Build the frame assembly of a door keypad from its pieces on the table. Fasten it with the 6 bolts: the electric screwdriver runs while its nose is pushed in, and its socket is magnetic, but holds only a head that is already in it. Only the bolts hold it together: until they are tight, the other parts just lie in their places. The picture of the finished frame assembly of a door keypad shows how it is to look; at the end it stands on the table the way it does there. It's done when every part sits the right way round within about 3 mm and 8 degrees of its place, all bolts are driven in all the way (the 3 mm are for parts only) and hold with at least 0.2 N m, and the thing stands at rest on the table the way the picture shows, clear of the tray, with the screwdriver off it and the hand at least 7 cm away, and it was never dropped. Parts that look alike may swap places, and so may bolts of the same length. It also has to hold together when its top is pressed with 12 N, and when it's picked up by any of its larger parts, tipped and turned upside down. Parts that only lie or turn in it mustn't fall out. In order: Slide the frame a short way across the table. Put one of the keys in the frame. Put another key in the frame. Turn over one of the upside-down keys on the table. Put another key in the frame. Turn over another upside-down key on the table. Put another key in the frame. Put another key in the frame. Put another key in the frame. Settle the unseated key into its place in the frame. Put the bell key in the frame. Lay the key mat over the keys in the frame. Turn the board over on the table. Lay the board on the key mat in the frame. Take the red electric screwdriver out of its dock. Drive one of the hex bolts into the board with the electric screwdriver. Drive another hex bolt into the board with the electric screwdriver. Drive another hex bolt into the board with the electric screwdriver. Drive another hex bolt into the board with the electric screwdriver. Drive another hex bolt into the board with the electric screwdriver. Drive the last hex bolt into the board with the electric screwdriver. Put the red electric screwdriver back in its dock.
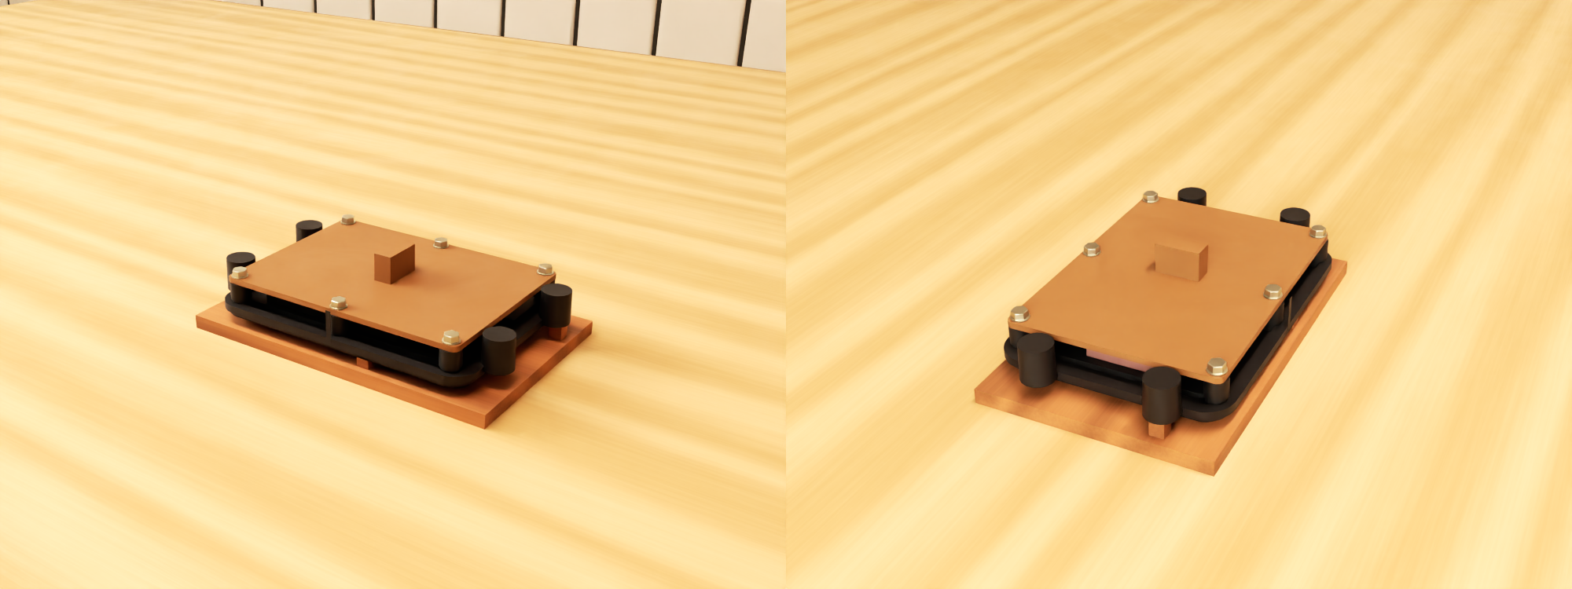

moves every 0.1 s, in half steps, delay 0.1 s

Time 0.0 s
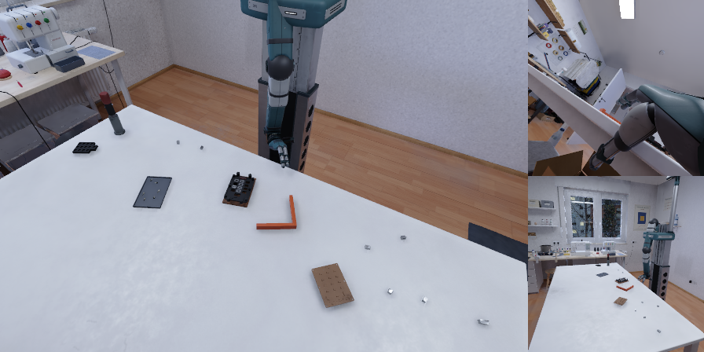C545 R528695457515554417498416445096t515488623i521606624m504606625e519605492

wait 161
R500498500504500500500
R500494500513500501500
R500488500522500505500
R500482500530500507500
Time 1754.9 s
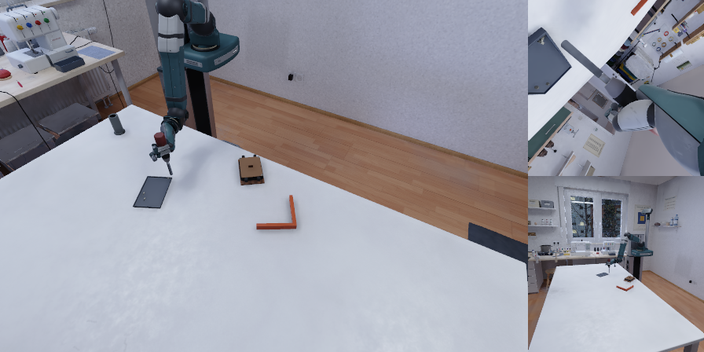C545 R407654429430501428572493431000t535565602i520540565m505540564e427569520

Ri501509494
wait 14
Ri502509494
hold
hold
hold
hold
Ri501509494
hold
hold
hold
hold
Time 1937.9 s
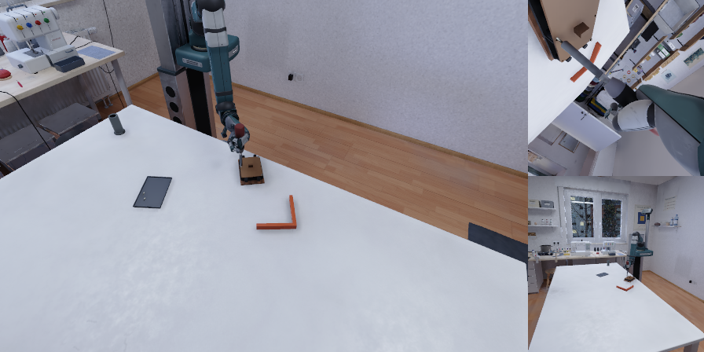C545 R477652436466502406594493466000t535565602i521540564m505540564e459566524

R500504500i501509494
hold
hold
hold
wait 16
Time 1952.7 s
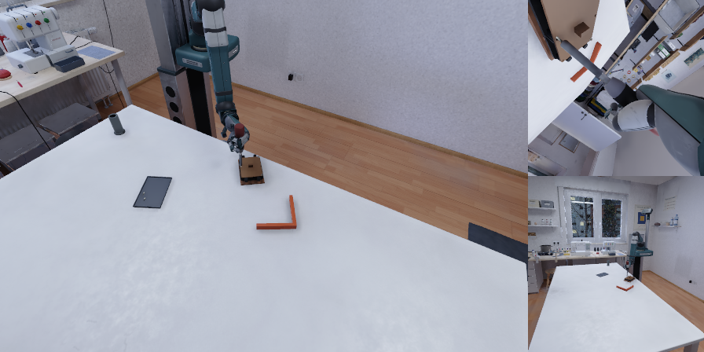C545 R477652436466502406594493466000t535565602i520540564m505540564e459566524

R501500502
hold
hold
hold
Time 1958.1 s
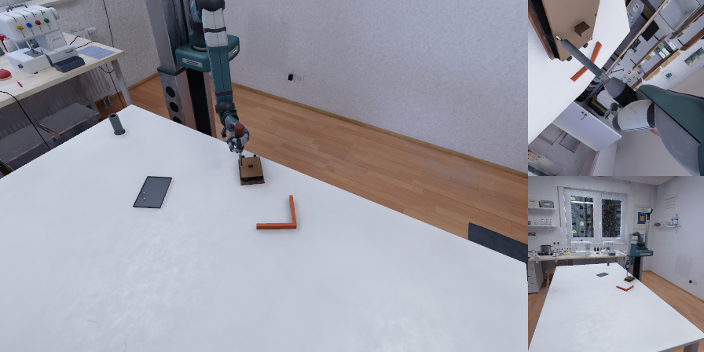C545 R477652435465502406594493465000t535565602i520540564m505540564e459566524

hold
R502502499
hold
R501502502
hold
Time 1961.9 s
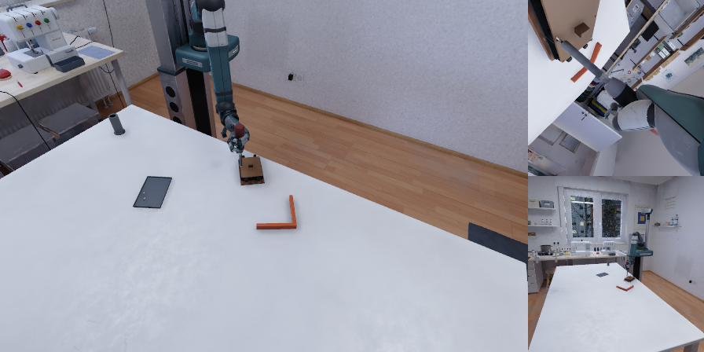C545 R477652436466503406594493466000t535565602i520540565m506540564e459566524

hold
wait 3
R500500500
R498496501
R499494503
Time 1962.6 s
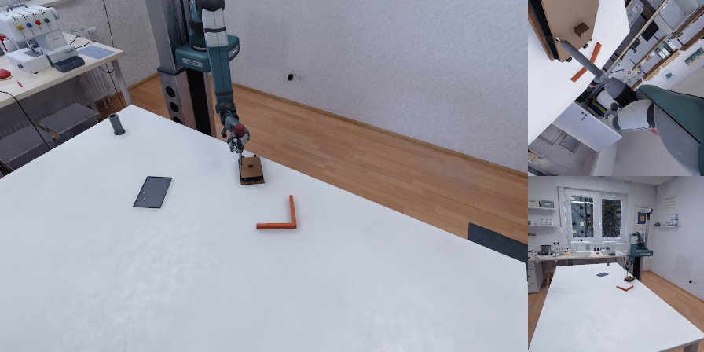C545 R477652435466503406594493466000t535565602i520540565m506540564e459565524

R499492503
R500492500
hold
R500498500500500500500m500505495
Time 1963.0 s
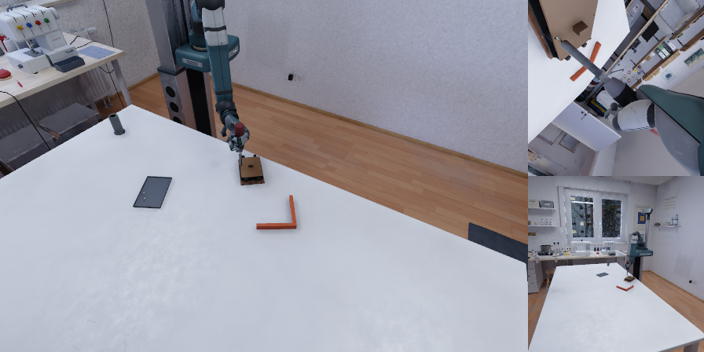C545 R477651436466502406594494466000t535565602i520540565m506540564e459565525

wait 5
Rm500505496
hold
hold
hold
hold
Rm500506496
hold
hold
hold
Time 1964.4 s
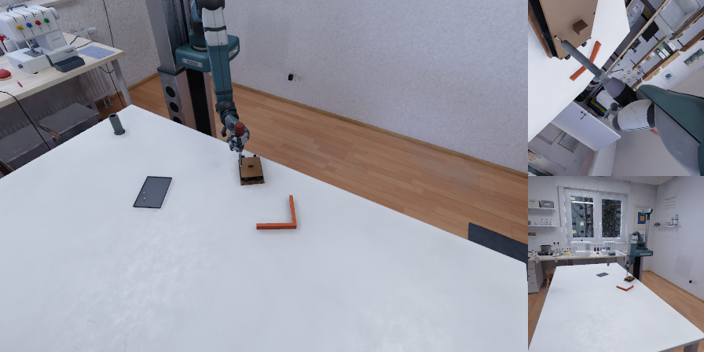C545 R477651436466502406594494466000t535565602i520540564m505540563e459565525

hold
hold
hold
Rm500506497
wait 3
Rm500505496
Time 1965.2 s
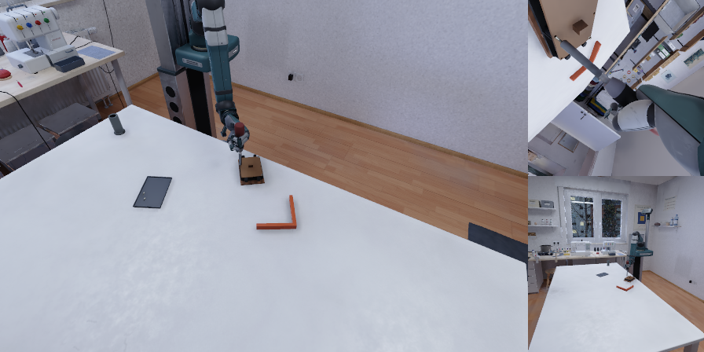C545 R477651436466502406594494466000t535565602i520540565m505540564e459565525

hold
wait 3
R503500501
R502502499
R504502499
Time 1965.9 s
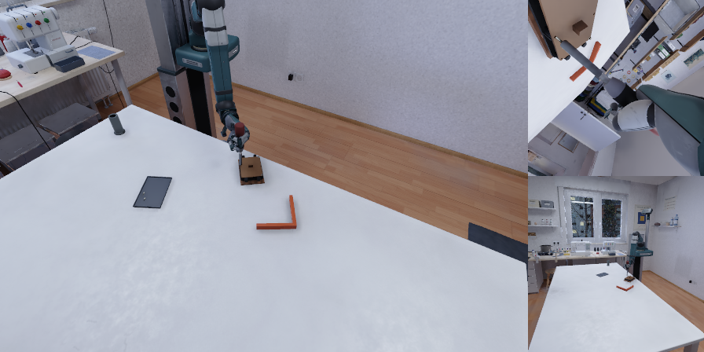C545 R477651436466502406594494466000t535565602i520540565m505540564e459565525

R503502497
R502500499502500499500
R501498502
R499498504
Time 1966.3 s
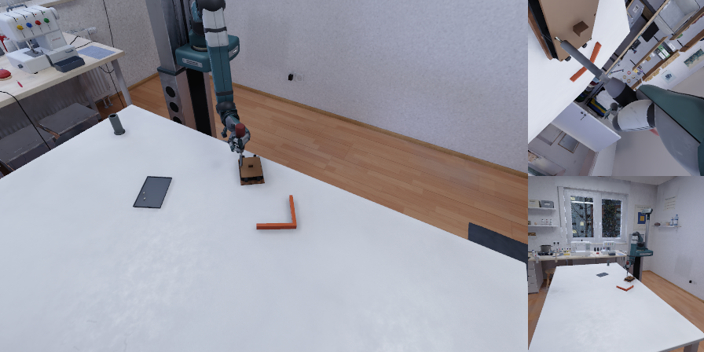C545 R478652435466502406594494466000t535565602i520540565m505540564e459565524

R499500504
R497500503m500505495
hold
R496498501
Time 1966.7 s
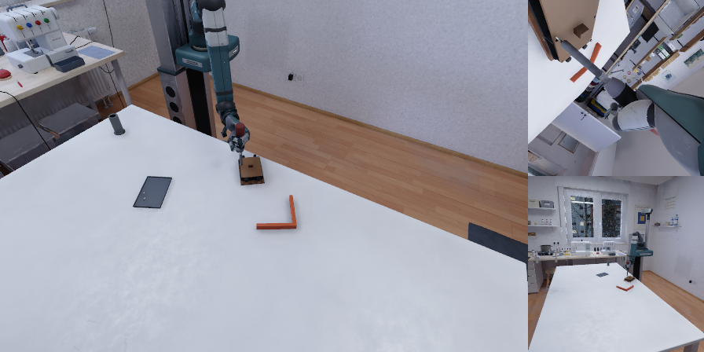C545 R477652436466502406594494466000t535565602i520540565m505540563e459565524

R498498501
R499498498
R501498497
R501500497m500505496
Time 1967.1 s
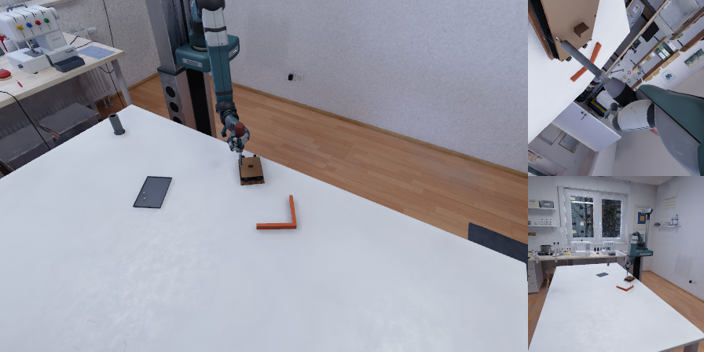C545 R477652436466502406594494466000t535565602i520540564m505540563e459565524

hold
R502500499
hold
R503498501
hold
R501498502
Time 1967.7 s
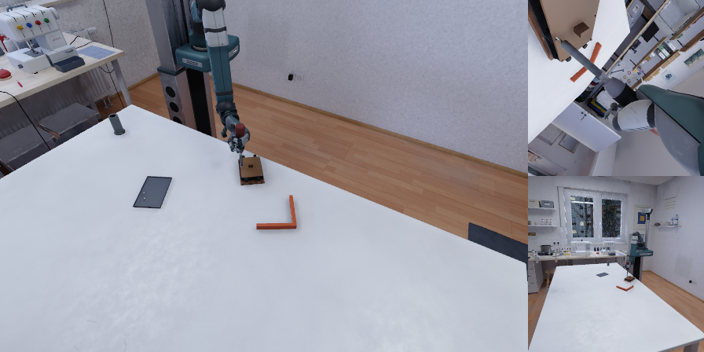C545 R478652436466502406594494466000t535565602i520540564m505540563e459565524

R499500503m501505496
R497500503
hold
hold
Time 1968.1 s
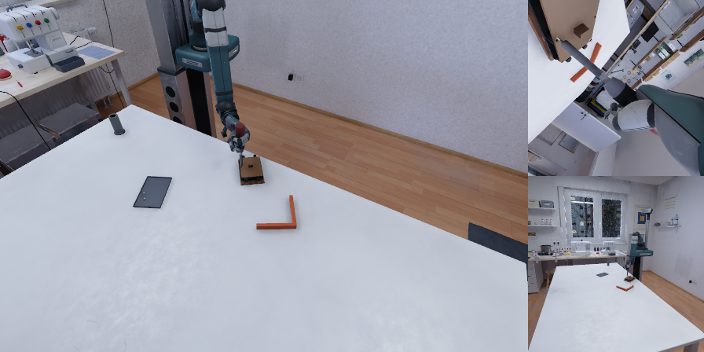C545 R477652436466502406594494466000t535565602i520540564m506540563e459565524

R499498498
hold
Rm500506497
R500500500
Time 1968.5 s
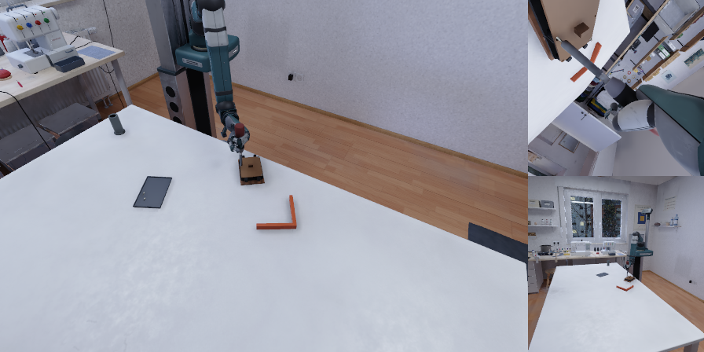C545 R477652436466502406594494466000t535565602i520540564m506540563e459565524

hold
hold
hold
R503498501
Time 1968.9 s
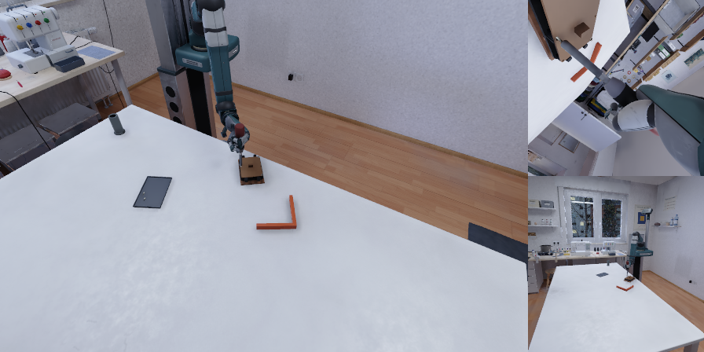C545 R477652436466502406594494466000t535565602i520540565m506540564e459565524

Rm499505496
R500500500
hold
hold
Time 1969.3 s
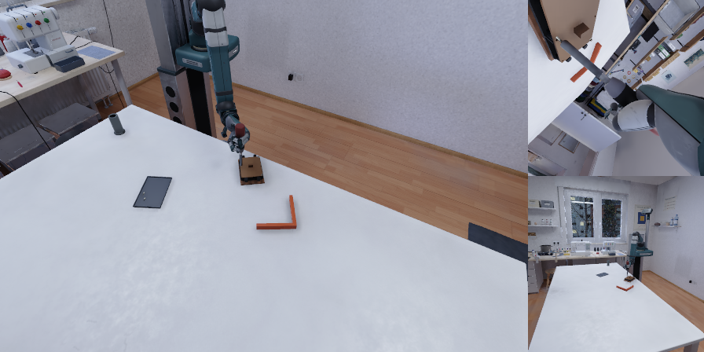C545 R477652436466502406594494466000t535565602i520540565m505540564e459565524

hold
hold
R501502502m501505496
R501504502
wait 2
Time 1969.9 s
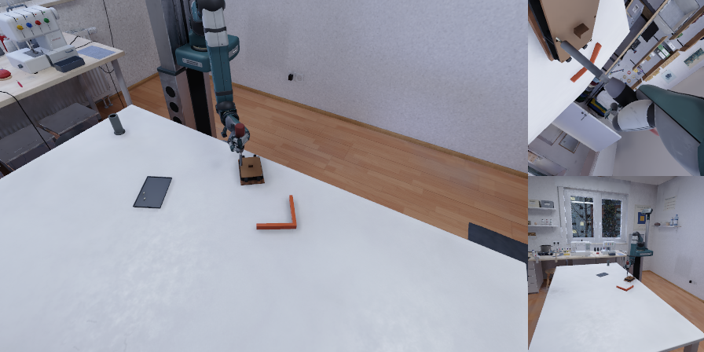C545 R477652436466502406594493466000t535565602i520540565m506540564e459566524

hold
hold
hold
hold
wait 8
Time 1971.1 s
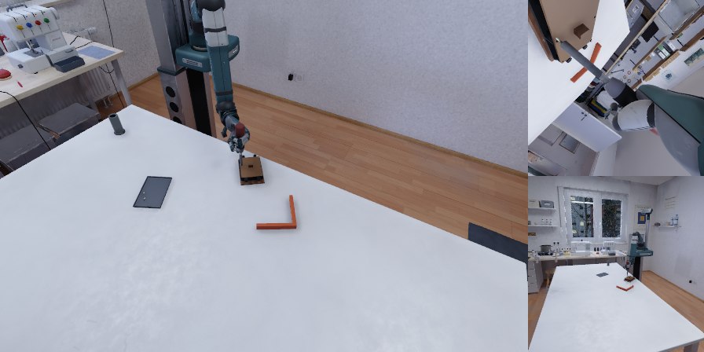C545 R477652436466503406594494466000t535565602i520540564m506540564e459565524

hold
Ri501509493
hold
hold
Rm500505496
hold
hold
Ri502509494
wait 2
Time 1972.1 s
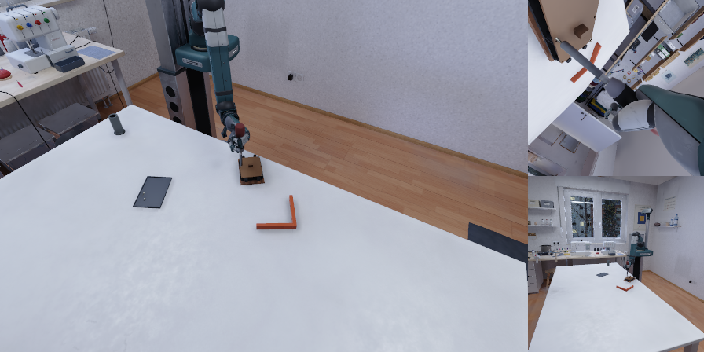C545 R477652436466503406594493466000t535565602i520540564m505540563e459565524

hold
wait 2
Ri501509494
hold
hold
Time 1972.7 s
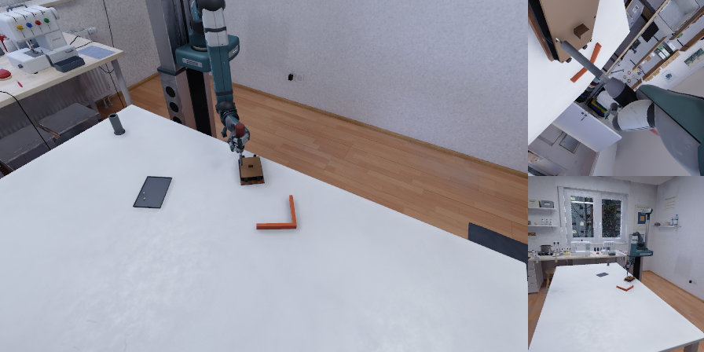C545 R477652436466503406594494466000t535565602i520540564m505540563e459565524

R499500498
R501498497
hold
R501500502
hold
